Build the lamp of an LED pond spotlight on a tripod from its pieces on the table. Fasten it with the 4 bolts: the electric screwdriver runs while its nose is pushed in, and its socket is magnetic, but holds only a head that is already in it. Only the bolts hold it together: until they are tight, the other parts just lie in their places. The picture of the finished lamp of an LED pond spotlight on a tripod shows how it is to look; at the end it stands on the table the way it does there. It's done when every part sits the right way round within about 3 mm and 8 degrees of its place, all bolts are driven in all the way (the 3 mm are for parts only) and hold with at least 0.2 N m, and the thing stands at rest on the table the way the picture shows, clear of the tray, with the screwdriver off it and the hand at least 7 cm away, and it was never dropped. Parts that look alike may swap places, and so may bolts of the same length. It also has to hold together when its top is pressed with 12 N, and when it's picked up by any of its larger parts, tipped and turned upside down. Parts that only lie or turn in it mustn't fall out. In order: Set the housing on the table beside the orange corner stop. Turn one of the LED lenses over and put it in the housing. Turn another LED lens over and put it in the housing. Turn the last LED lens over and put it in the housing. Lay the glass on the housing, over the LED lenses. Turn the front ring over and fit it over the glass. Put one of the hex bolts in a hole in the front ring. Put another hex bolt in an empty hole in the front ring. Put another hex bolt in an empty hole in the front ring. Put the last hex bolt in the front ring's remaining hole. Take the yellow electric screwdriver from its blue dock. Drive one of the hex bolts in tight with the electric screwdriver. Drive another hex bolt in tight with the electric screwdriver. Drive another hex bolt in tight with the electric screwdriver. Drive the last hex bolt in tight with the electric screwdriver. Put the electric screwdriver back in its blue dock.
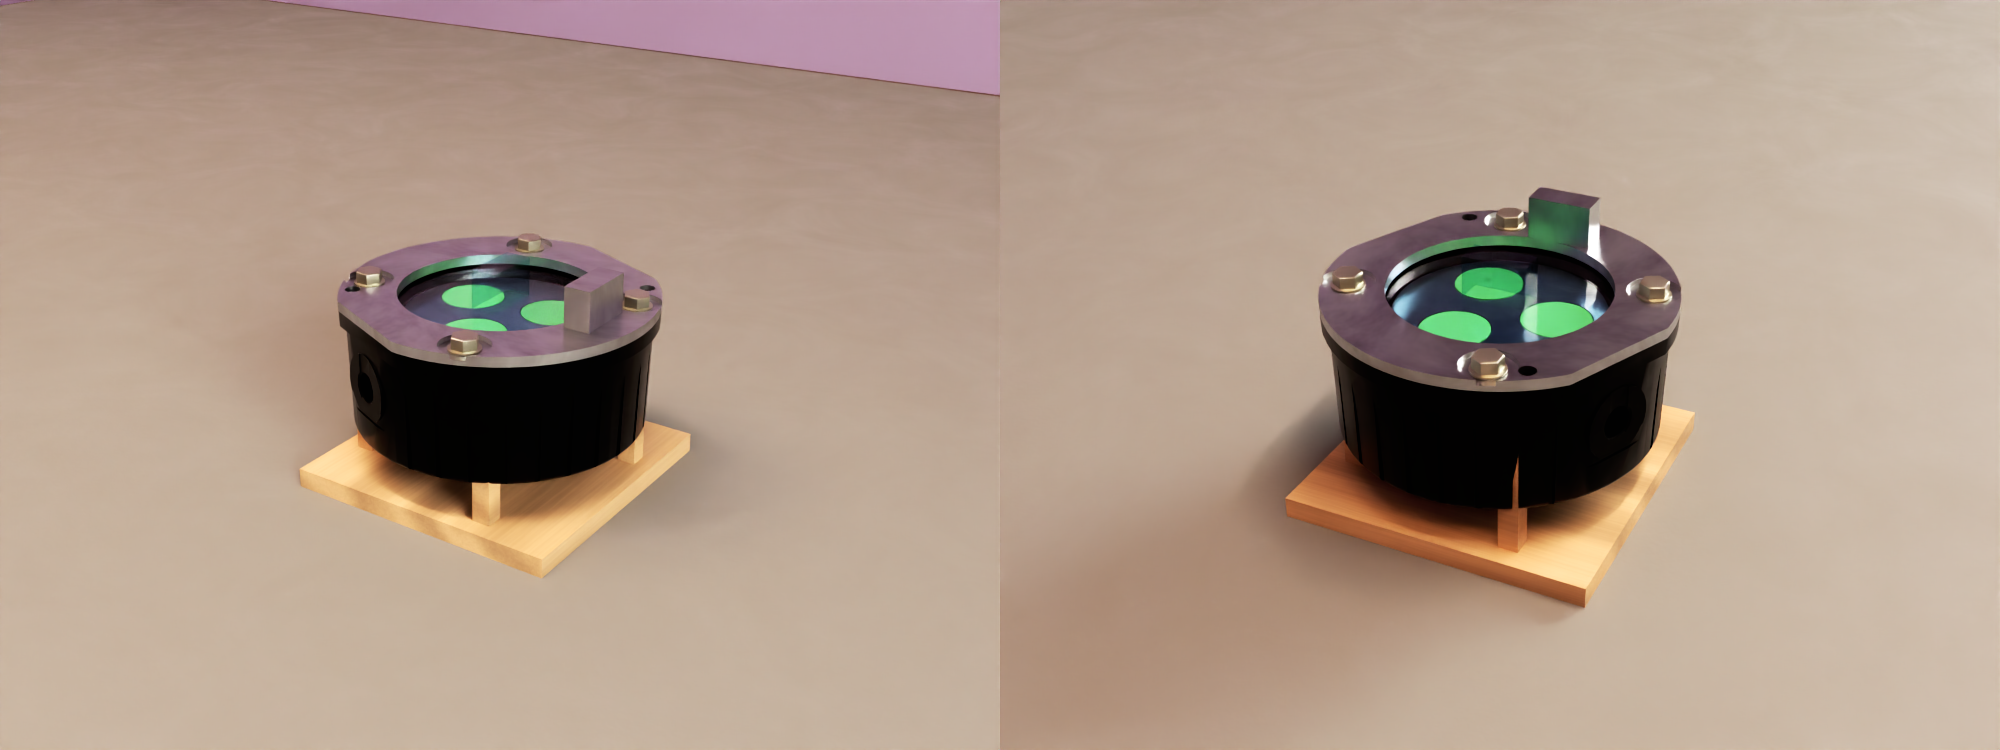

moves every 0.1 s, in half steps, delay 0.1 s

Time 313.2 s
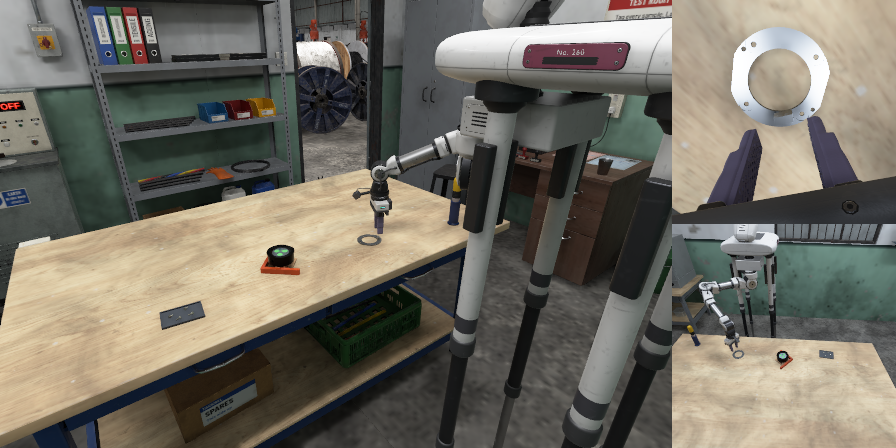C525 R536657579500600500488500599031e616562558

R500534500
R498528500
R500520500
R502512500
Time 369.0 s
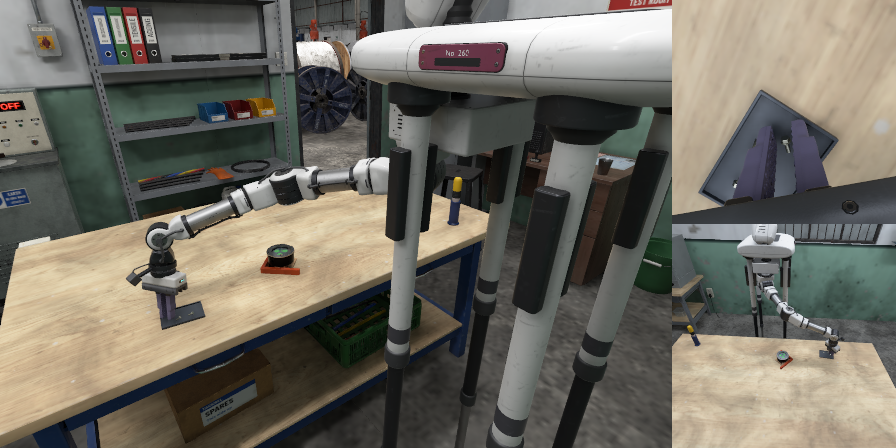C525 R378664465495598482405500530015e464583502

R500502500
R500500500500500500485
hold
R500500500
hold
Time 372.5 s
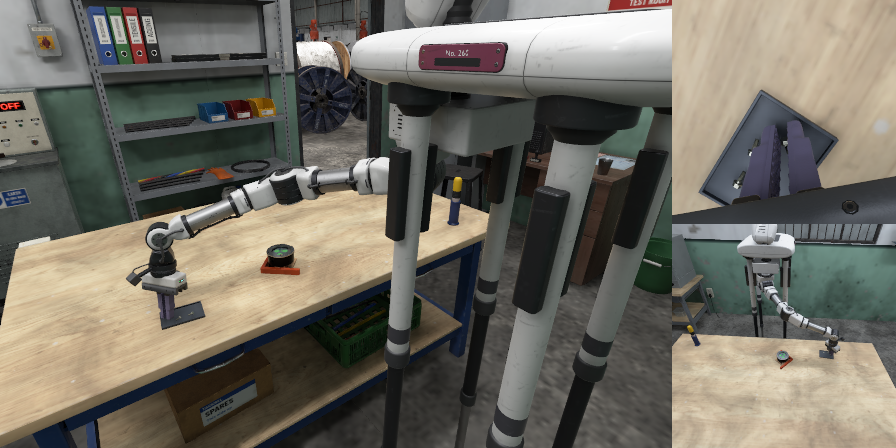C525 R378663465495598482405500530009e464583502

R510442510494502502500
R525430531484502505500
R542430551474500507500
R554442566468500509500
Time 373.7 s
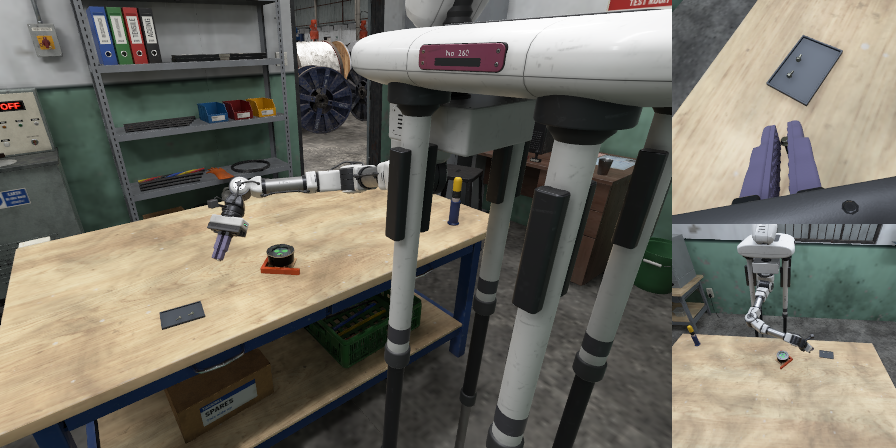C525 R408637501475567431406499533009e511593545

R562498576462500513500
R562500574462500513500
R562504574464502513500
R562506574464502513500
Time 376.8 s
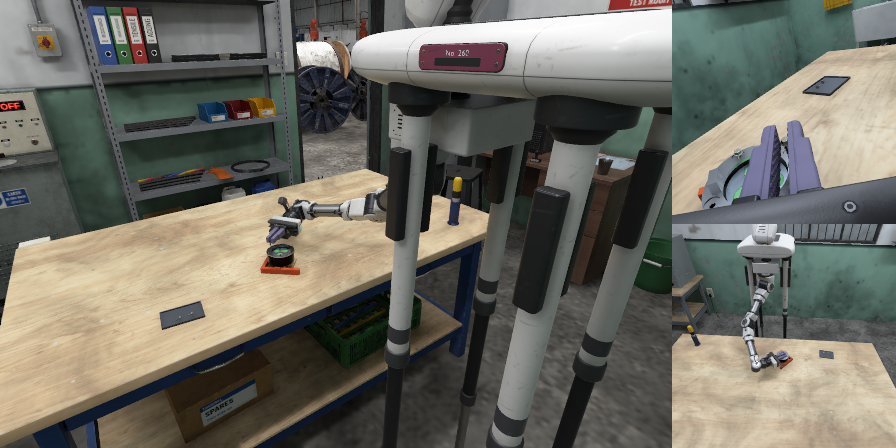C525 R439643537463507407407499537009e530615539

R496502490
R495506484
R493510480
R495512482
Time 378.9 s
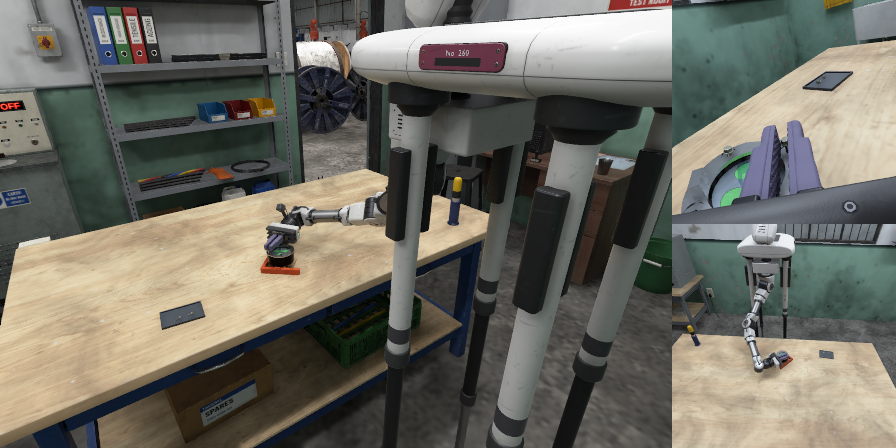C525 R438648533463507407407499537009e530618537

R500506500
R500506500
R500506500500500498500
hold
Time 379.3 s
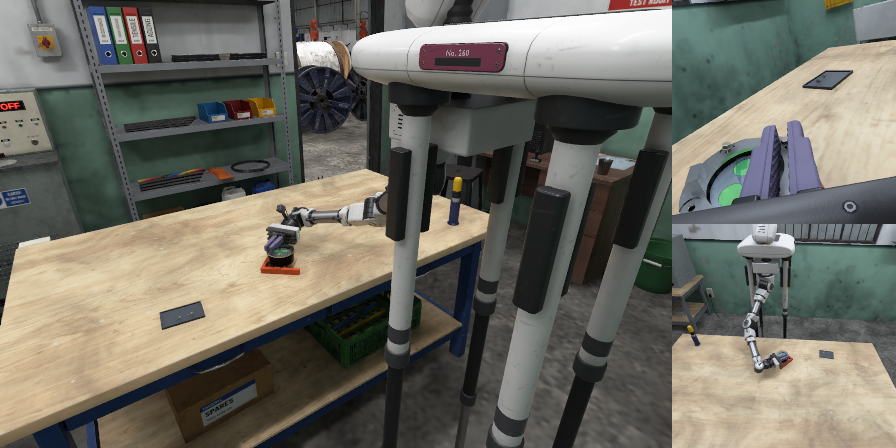C525 R438649533463506407407499537009e529618537

R500508500
hold
hold
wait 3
Re496520484
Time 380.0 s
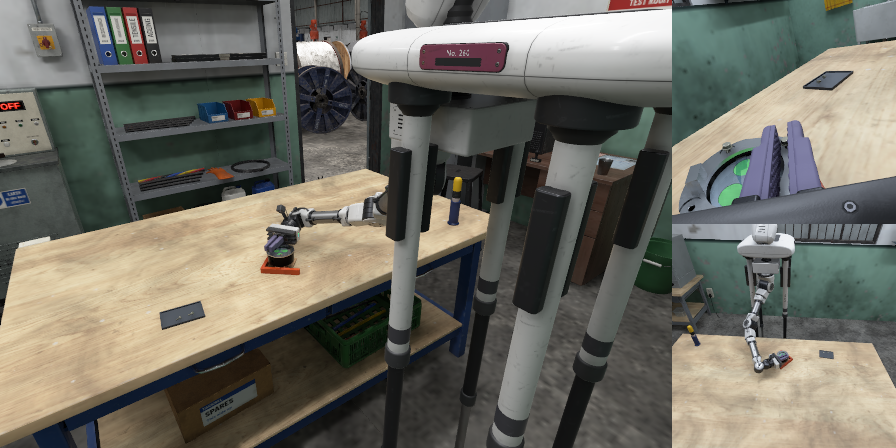C525 R438649533463506407407499537009e529618537

hold
R498506500
R500502500
R500498500502500500514
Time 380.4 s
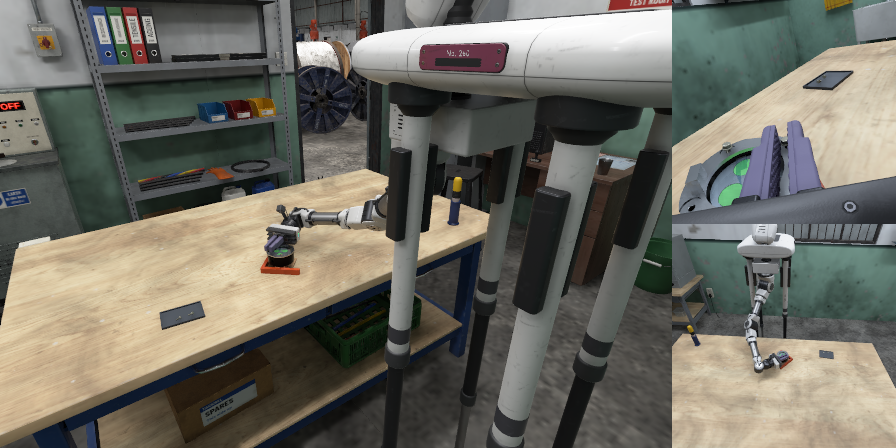C525 R438649533463506407407500537009e528621535

R500496500502500500507
hold
hold
hold
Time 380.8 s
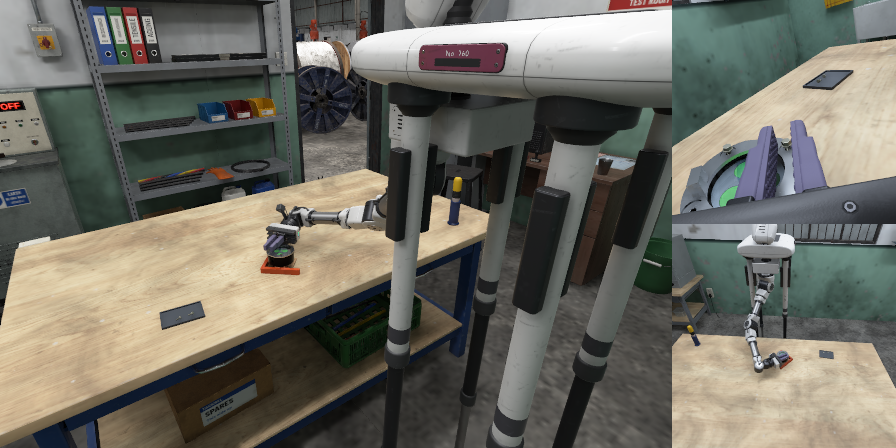C525 R438648533463507407407499537020e529621535

hold
hold
hold
hold
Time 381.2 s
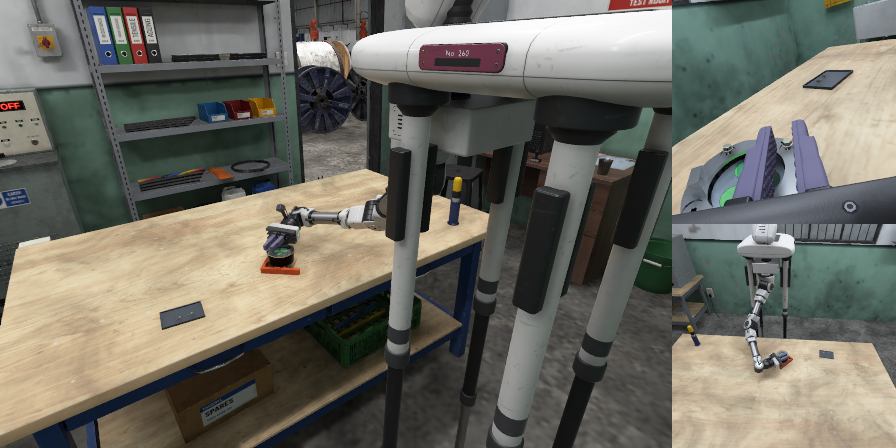C525 R438648533463507407407499537016e529621535

hold
hold
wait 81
R500496500
R498488500
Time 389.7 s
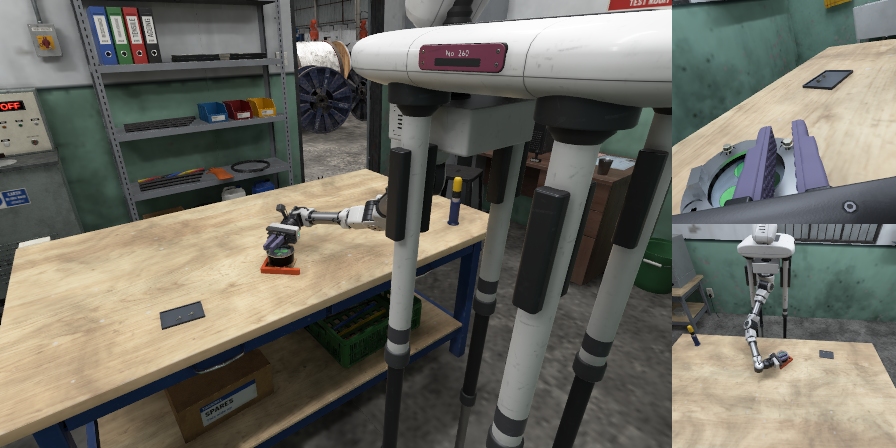C525 R438648533463507407407499537016e529621535

R496474496506496498500
R494466490512490494503
R489472484520482493500
R485482480526476493506
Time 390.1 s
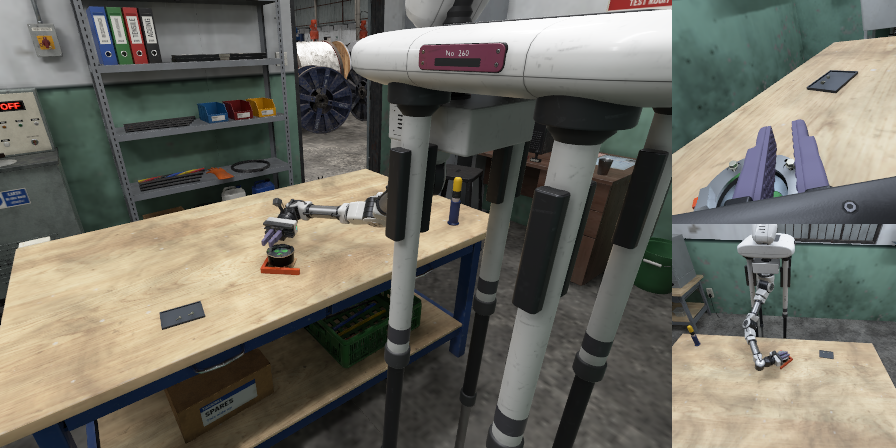C525 R436642531471516406405500530019e528616538

R485488478528476493500
R485492478528476495503
R485492480530476497500
R485492480530476497500
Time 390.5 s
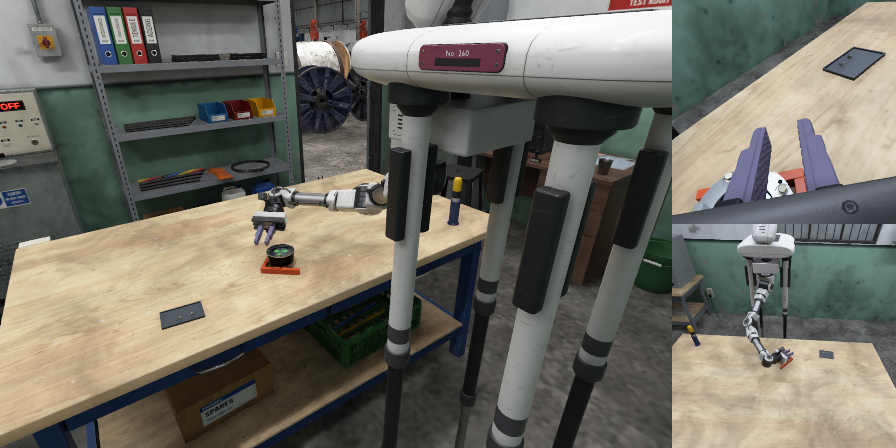C525 R433640526489538408401499511025e520608541

R485494480530476497500
R485496478530476499505
R485496478530476501500
R487498478530476503500
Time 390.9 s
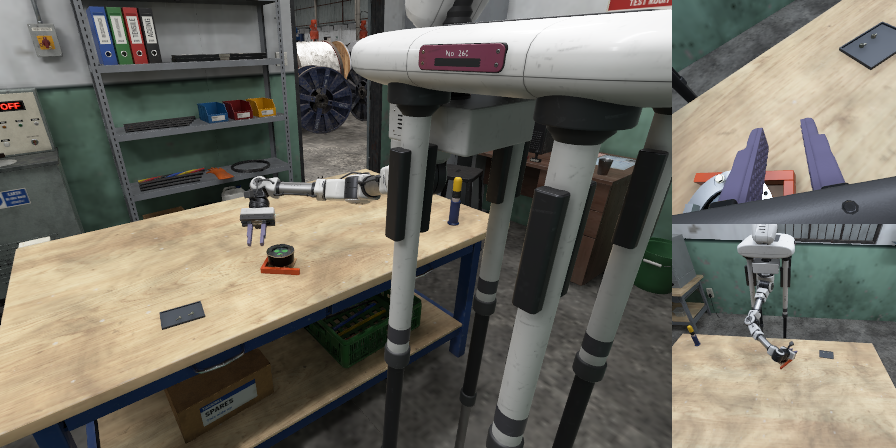C525 R430639522503555417400500496030e514601542

R487498478530474505500
R485496478530474505505
R485496478528476507500
R485498480528476509503
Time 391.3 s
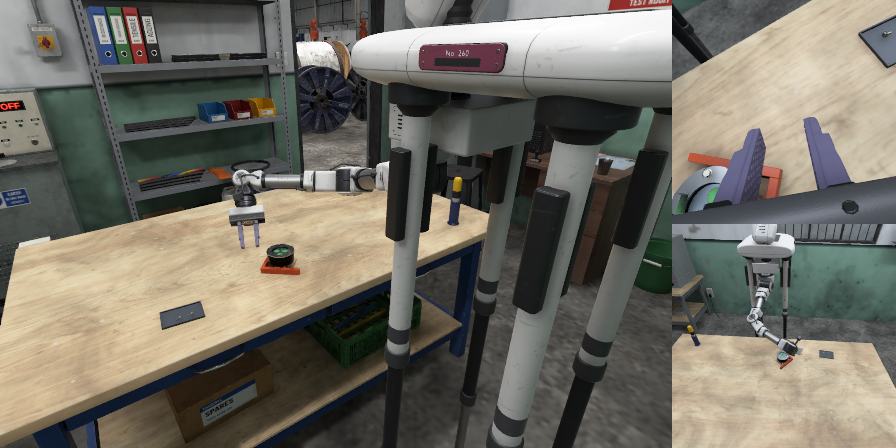C525 R426638517517574435403499474035e506592542

R485500480528476509500
R485500478528476511500
R487500478528476513500
R487500478528476513505
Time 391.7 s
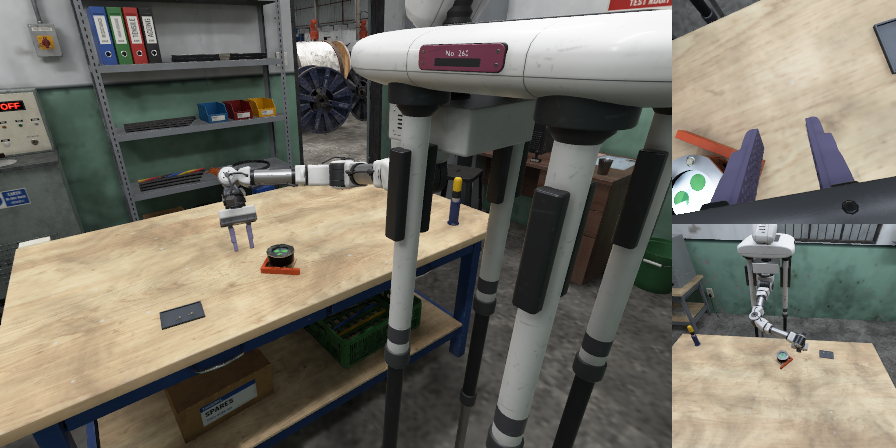C525 R424638512521586453409499459038e502588542

R485498478526476515500
R485500478526476515503
R485500478525476517500
R485500478523476519500
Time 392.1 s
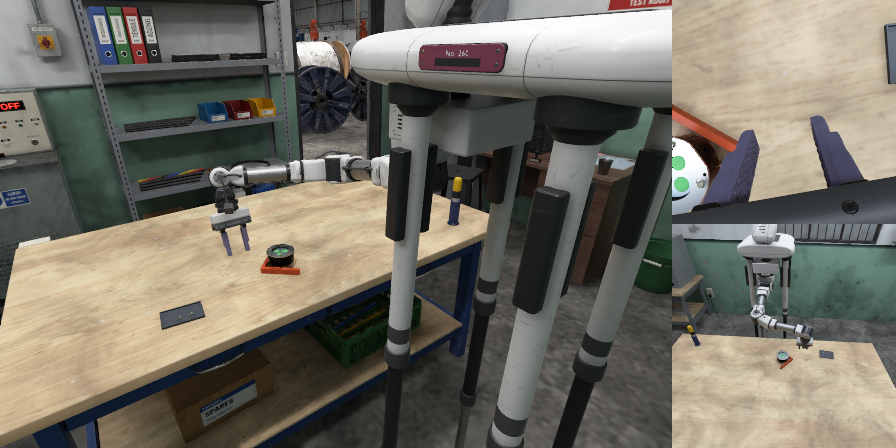C525 R420638507516596478419500441046e498582541

R485500480521476519500
R485500478521476519505
R485502478521476521500
R485502478519476523503
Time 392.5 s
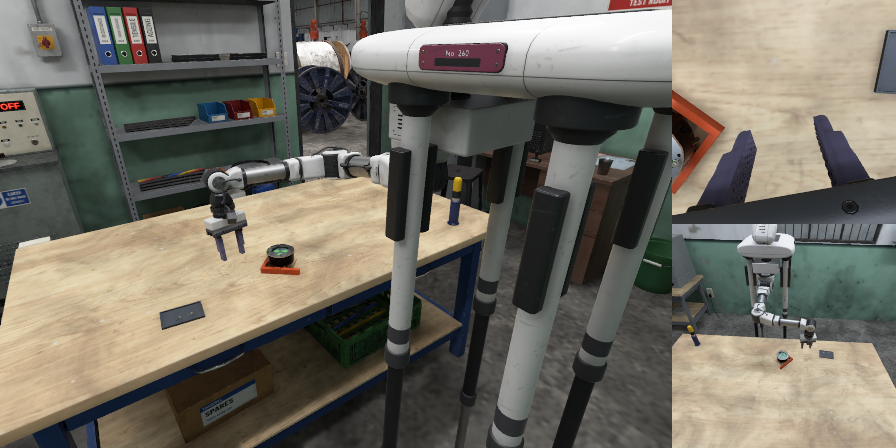C525 R417638503506600494430500429051e497579541

R485504476517474523500
R483504473515472520500
R479504469508468512500
R477504467502464504500
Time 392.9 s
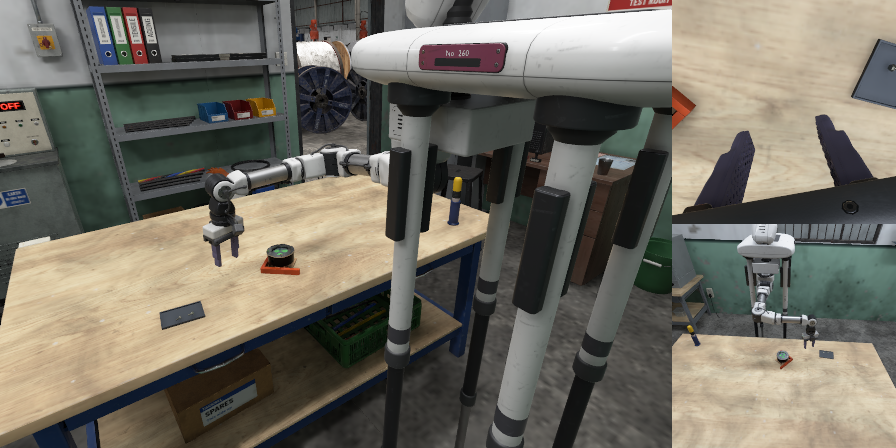C525 R413639497491599506446500416054e496577541

R477506467500462500500
R475508465500462500506
R475508463500462500500
R477510465500462500500
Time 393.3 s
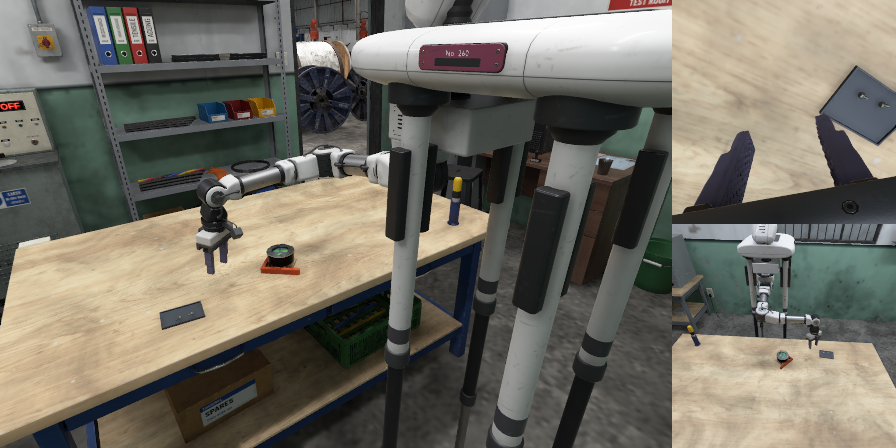C525 R407641489489599503475500403057e490577536

R477512465500462500500
R477514465500462500497
R477514465500462500500
R477516465500462500500
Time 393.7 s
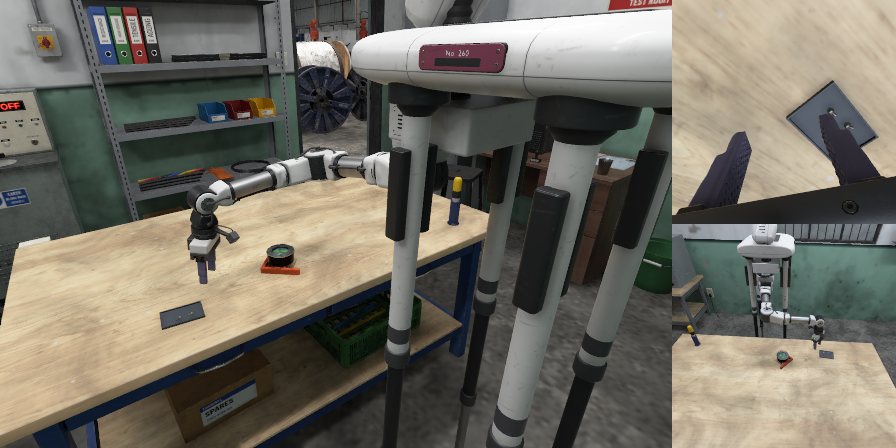C525 R402643481489599500504500400060e484577531

R477520465500462502507
R477526465500462502500e479518473
R475534465500462500500
R477542469500464500500
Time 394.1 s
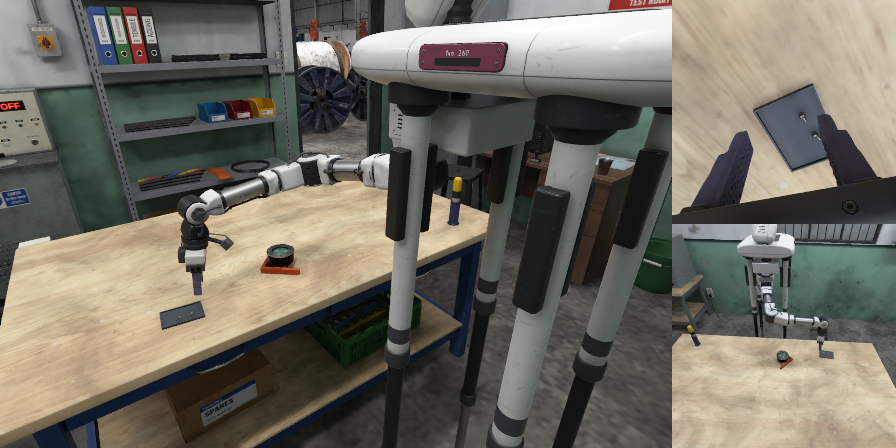C525 R397649474489599497532500405057e478580525

R485544478500474500500
R490542488500486500500
R496530494
R498516498
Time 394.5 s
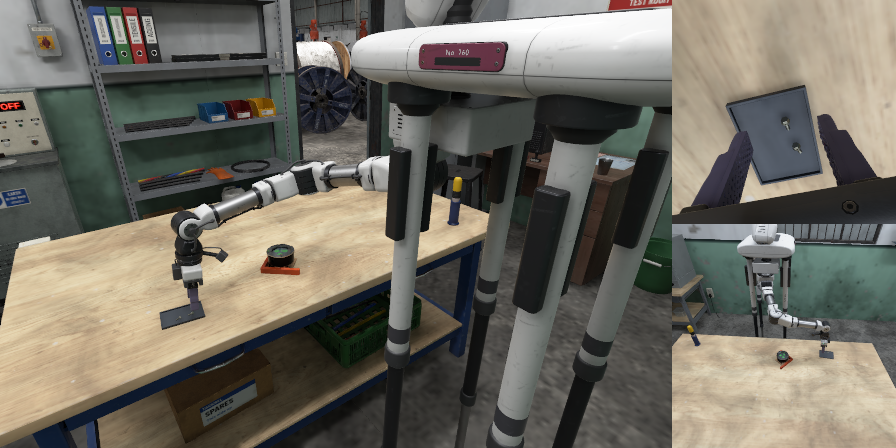C525 R395657470490599495544500410057e476583521

R500506500
hold
hold
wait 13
R500500500500498500494
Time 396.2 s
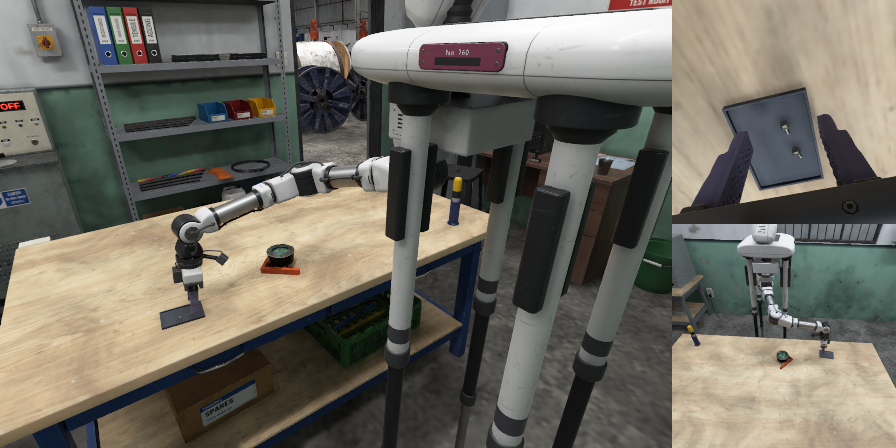C525 R395658470490599495544500410057e476584521

R500502500
R500504500500498500477
R500508500500498500500
R500512500500496500461
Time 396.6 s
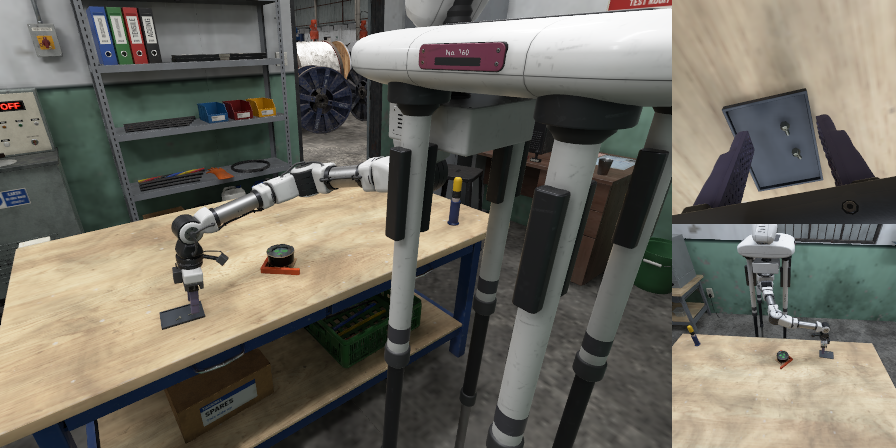C525 R395659470490599495546500411040e476585520

R500516502500494500500
R500518502500494500500
R500518500
R500516500
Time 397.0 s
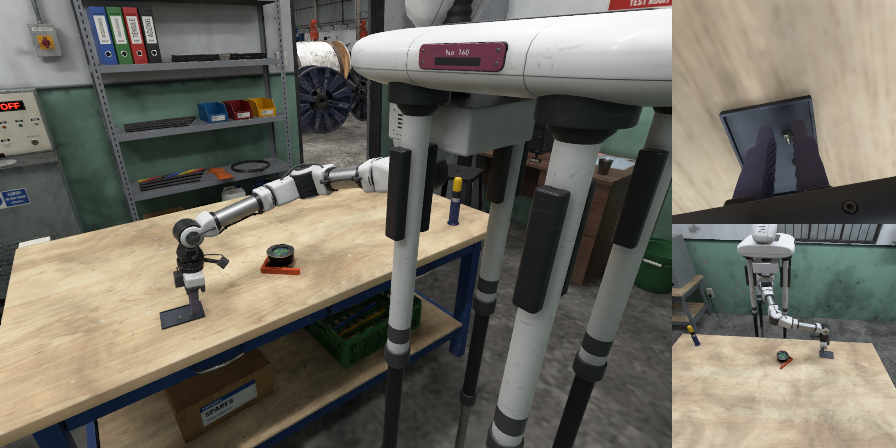C525 R395663471490599495549500413016e476586520

R500512500
R500508500
hold
hold
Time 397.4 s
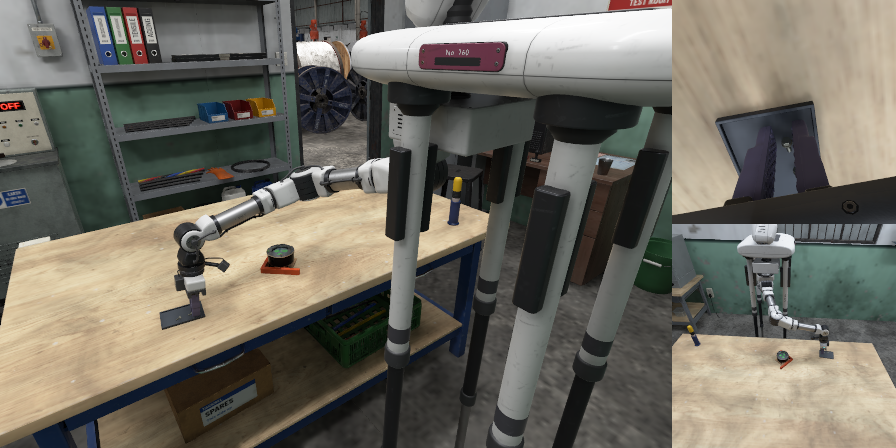C525 R395665471490599495549500413016e476587519

R500500500500500500485
hold
hold
hold
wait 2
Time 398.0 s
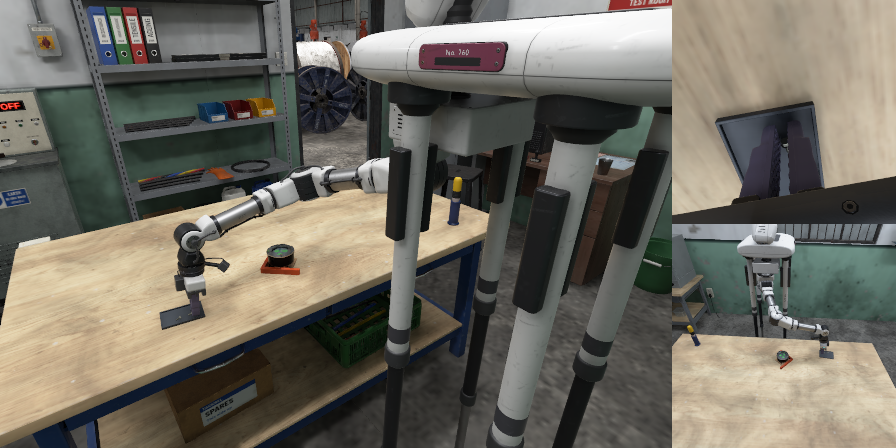C525 R395665471490599495549500413009e476587519

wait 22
R500498500
R500492500
R500482500
R502462502500502500500
R508446508502508496500
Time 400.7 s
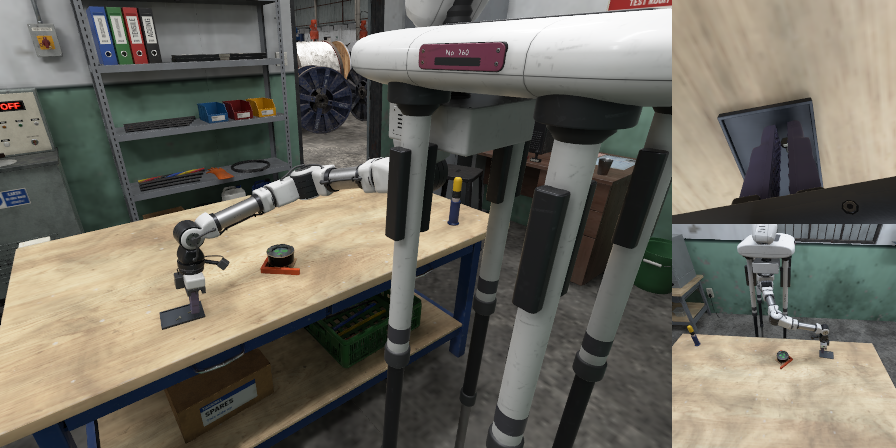C525 R395661471490599495548500412009e476585520

R517438521504518490500
R525442529506528484500
R529454531507534482500
R531466531507534482500
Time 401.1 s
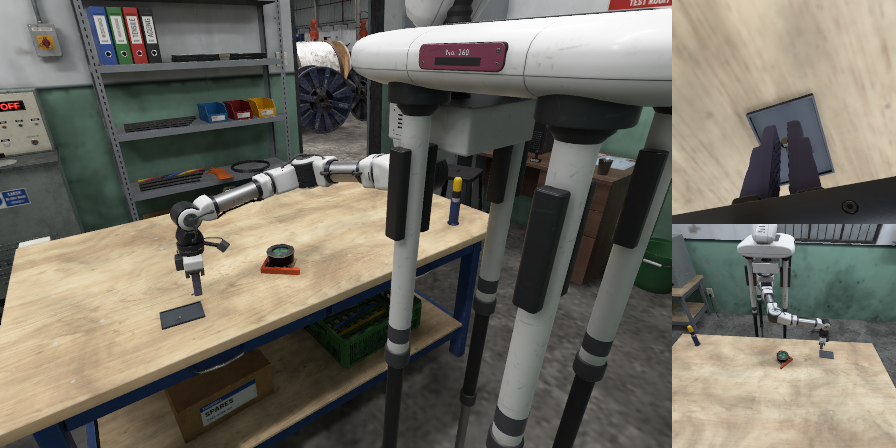C525 R399650475498600499534500406009e476579523

R531474533505534482500
R531478533503534480500
R531482533503534480500
R531484533501532480500
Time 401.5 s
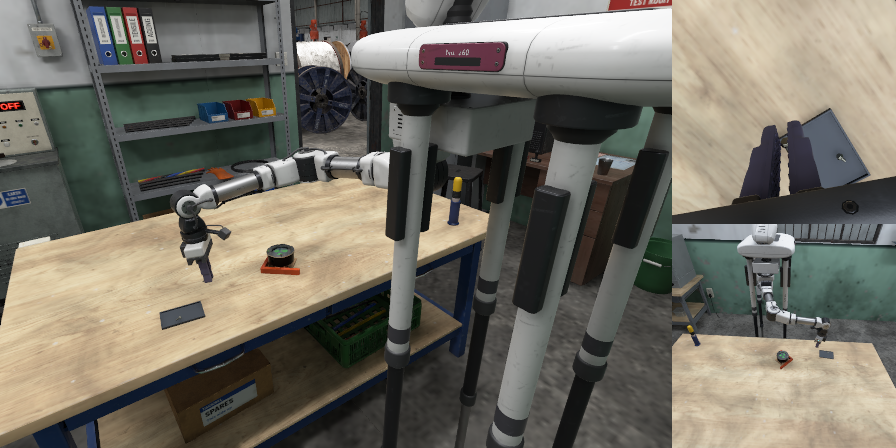C525 R406644483513599501506500400009e478575525

R529486533501532480500
R529486533499534482500
R531488533499534482500
R531490533497534482500
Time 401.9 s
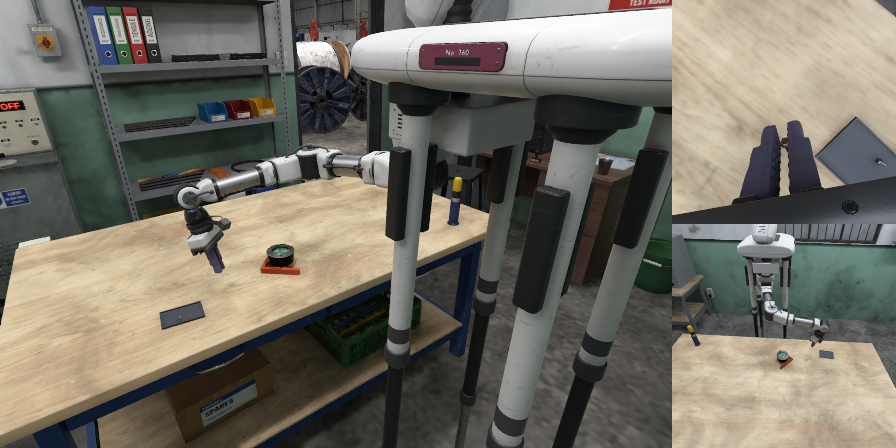C525 R412641489524597496484500401009e480574527

R529492533495534482500
R529492533495532482500
R531492533493532482500
R531494533493534482500
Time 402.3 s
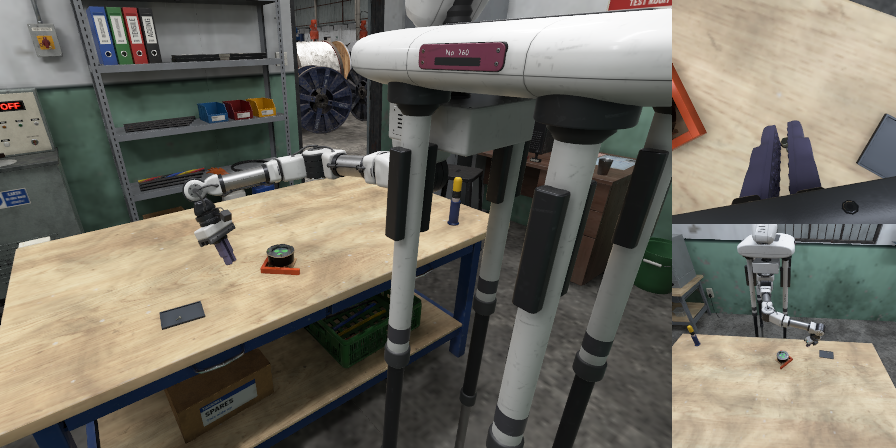C525 R419639496535592485460500408009e484575531

R531496533491534484500e525498523
R529496531491532484500
R529494533488534486500
R531496531488534486500
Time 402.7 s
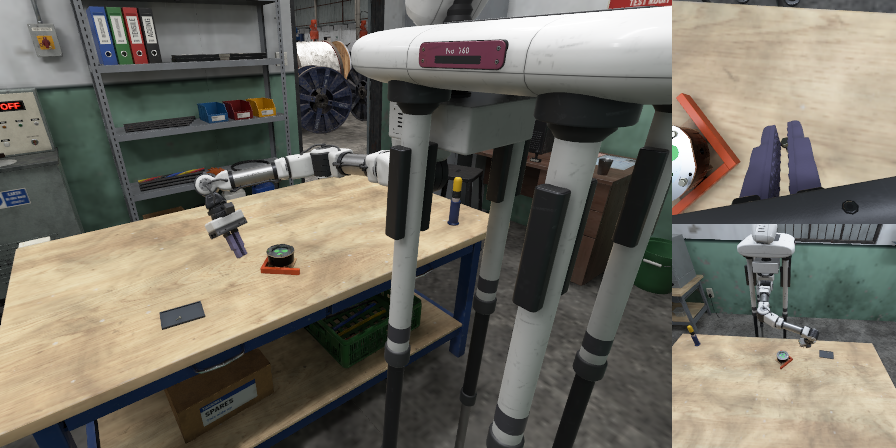C525 R425638503540586469438500421009e489576536

R531496533486534486500
R531498533486532488500
R531500533486532488500
R529498533484534490500
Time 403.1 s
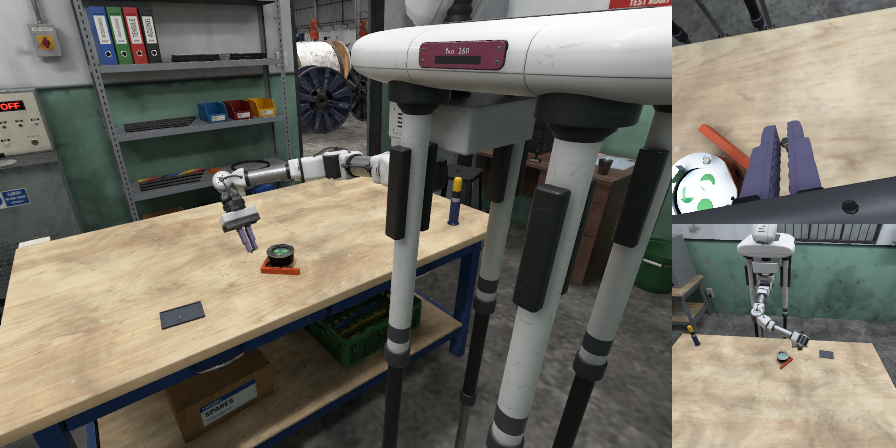C525 R433637511537577448419500442009e501581543

R529498533484534490500
R531500533484534492500
R531500533482534491500e559518522
R531502533482532493500
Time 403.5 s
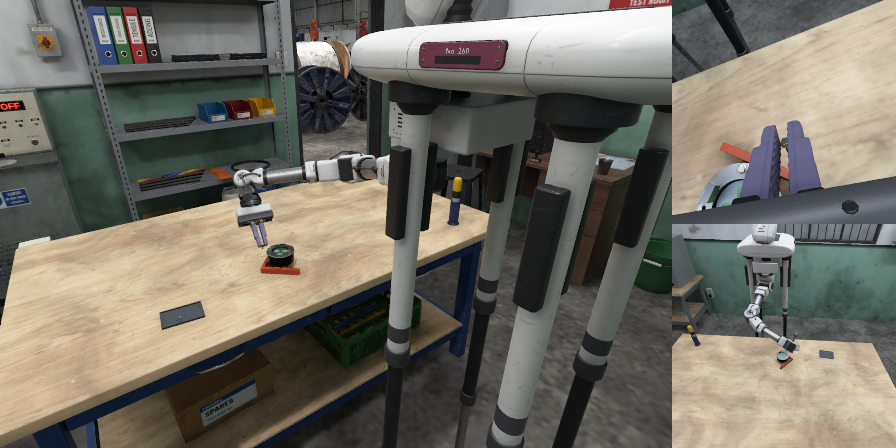C525 R439637518528569433407500462009e510584547

R529502533482532493500
R529502531482534495500
R531504531482534497500
R531502531480534499500
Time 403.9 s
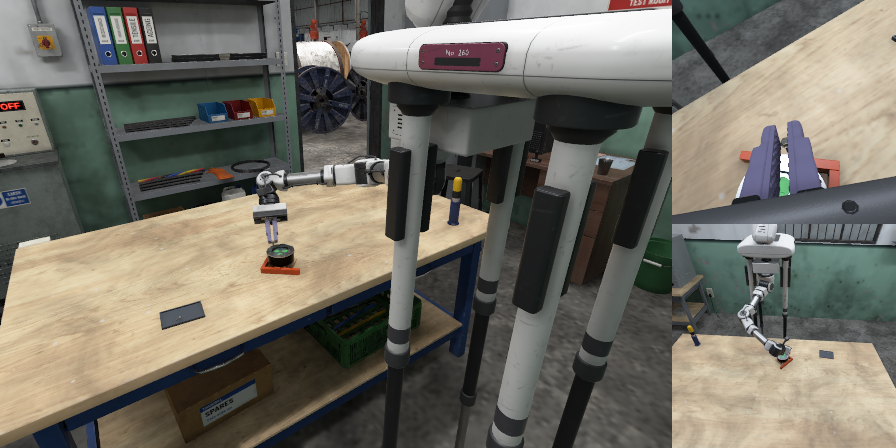C525 R445637525512558419401501486009e523589550

R529504531480534499500
R529506533482532499500
R529508533482532501500
R529512531482532501500
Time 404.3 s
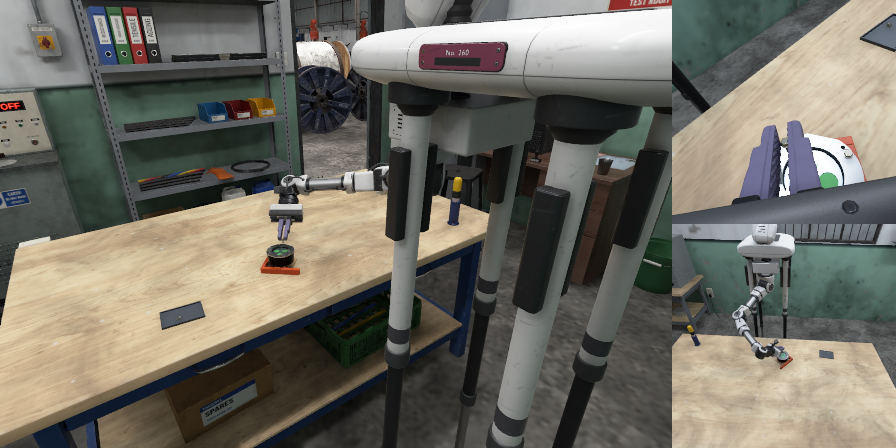C525 R453639532487544411401500514009e542598549

R527516527484528504500
R519518521488522504500
R510516512494512502500
R504512504
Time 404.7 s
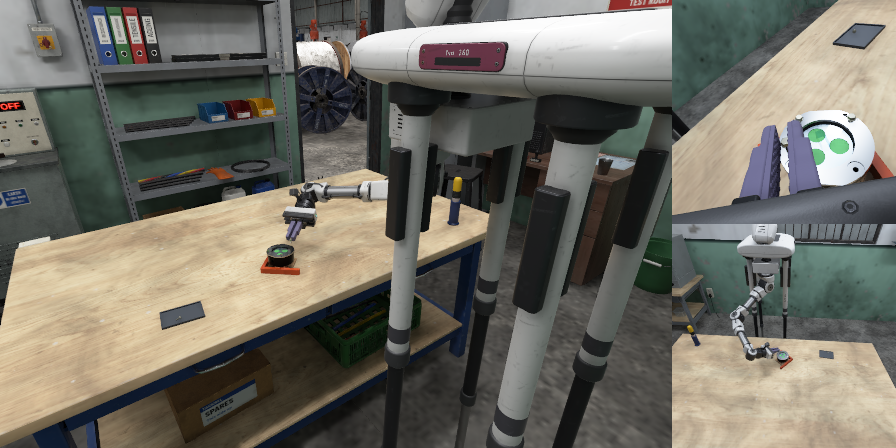C525 R457642537472536411405500530009e551605546

R500506500
hold
hold
hold
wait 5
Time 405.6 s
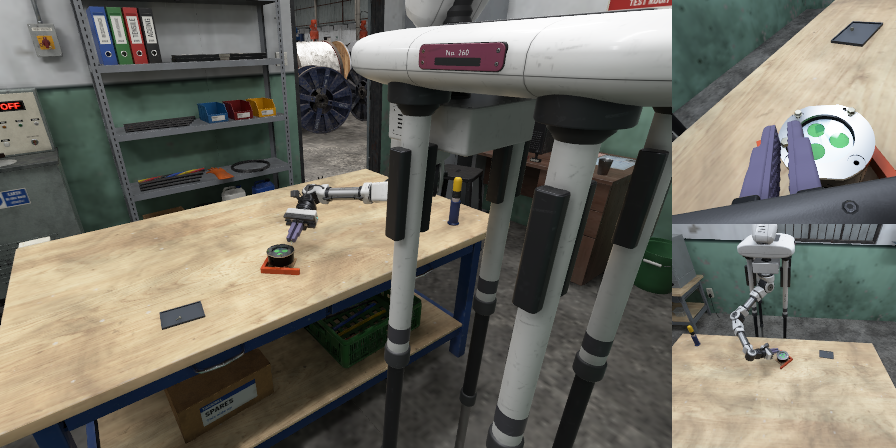C525 R457643537472536411405500530009e551605546

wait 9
R500504500
R500512500
R502516500
R502514500
R500510500
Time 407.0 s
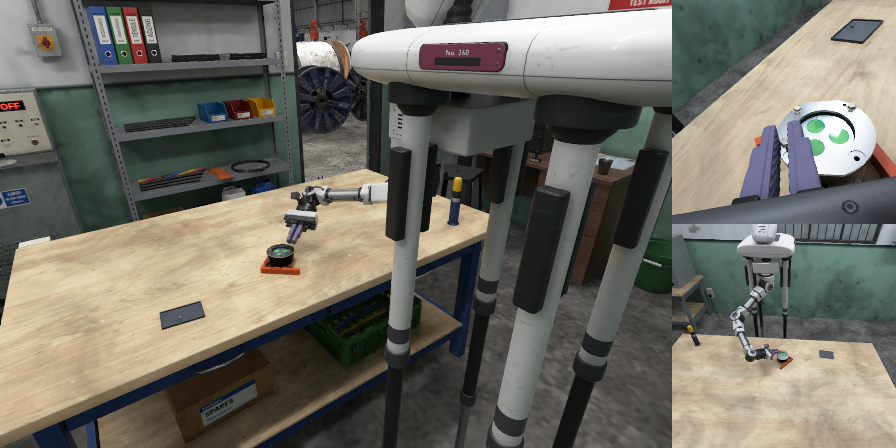C525 R457645537472536411405500530009e551606546

hold
hold
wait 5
R500500500498500500500
R500500500496500500500
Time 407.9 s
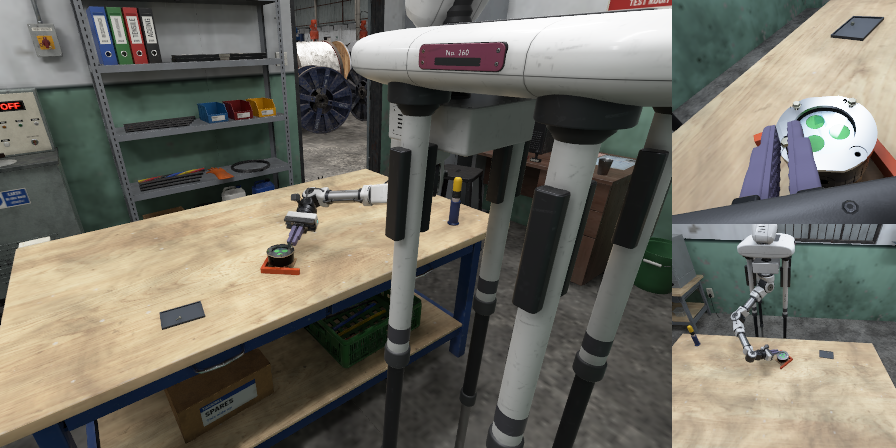C525 R457646537472536411405500530009e551606546

hold
hold
hold
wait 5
R500502500
